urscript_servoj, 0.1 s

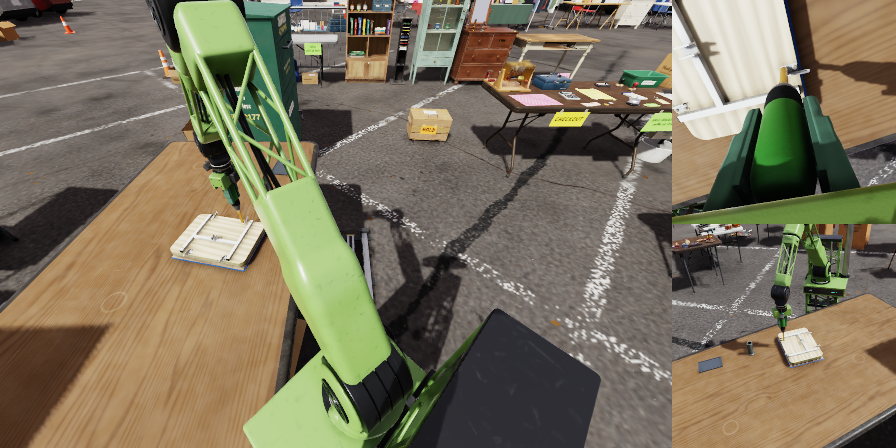R joints 8 38 107 0 35 -42, 815 -108 166, -1 0 -100, 56 -83 0, 33. Torso joints 626. Base. Camera -2 138 790, 51 -49 -71, -70 -72 0
servoj([0.1409, 0.6689, 1.8644, -0.0015, 0.6191, -0.7302])
rq_move(175)
set_torso([0.626])
set_base([0.000, 0.000, 0.0000])

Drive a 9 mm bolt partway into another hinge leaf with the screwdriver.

servoj([0.1442, 0.6670, 1.8720, 0.0147, 0.6018, -0.7463])
rq_move(254)
